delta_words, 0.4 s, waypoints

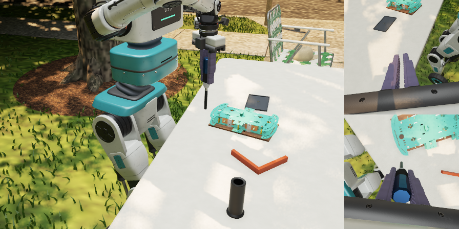R 122 451 1123, 1 100 1, 55 0 -84, 28. L 205 487 1724, 16 57 -80, -98 0 -19, 9. Base. Camera 658, -1 47 88, 100 1 0

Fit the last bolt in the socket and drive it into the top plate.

R left 5 up 1 near 7 cw 2 close 10 L right 12 near 10 cw 2 open 1 B515501583
